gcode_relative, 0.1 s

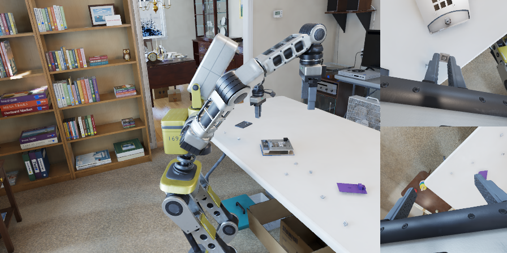R 442 -231 1277, 1 0 -100, -1 100 0, 110. L 300 460 974, 1 0 -100, -46 -89 0, 17. Base. Camera 261 -1206 1580, -20 91 -37, 98 19 -8

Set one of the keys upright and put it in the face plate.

T2 G91 G1 X5.0 Y-3.4 Z-5.7 A0.0 B-0.2 C-8.4 S12.8
